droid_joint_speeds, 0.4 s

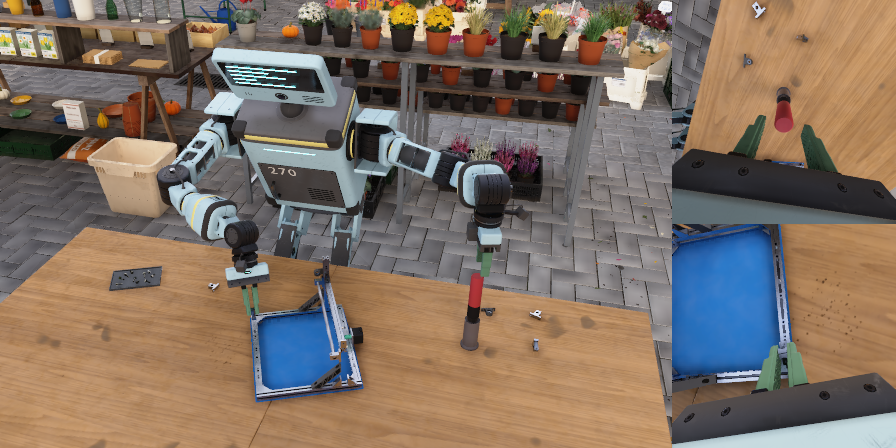R joints 113 9 -93 75 -114 62 41, 637 44 63, 40 24 -88, 51 -86 0, 10. L joints 128 56 -67 41 70 -112 -93, 548 627 257, 0 0 -100, 97 26 1, 50. Torso joints 353. Base. Camera 1898 658 1190, -81 -24 -53, -28 96 -2

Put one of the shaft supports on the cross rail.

[-0.09, -0.25, -0.01, -0.47, -0.08, -0.11, 0.04, 1.00, 0.00, 0.00, 0.00, 0.00, 0.00, 0.00, 0.00, 0.54, 0.000, 0.000, 0.000, 0.000]
